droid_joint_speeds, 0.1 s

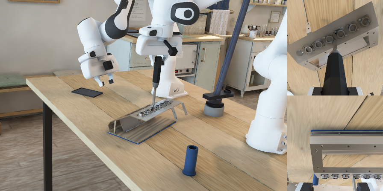R joints -22 22 43 122 20 46 -109, 573 -114 187, -19 46 -87, -92 -39 -1, 52. L joints 15 -11 24 134 6 55 -59, 430 54 306, 1 -1 -100, 100 -7 1, 28. Camera 1229 1119 595, -54 -78 -31, -83 55 8

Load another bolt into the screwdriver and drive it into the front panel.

[0.00, 0.00, 0.00, 0.00, 0.00, 0.00, 0.00, 0.35, 0.00, 0.02, 0.00, 0.00, -0.01, -0.02, 0.00, 1.00]
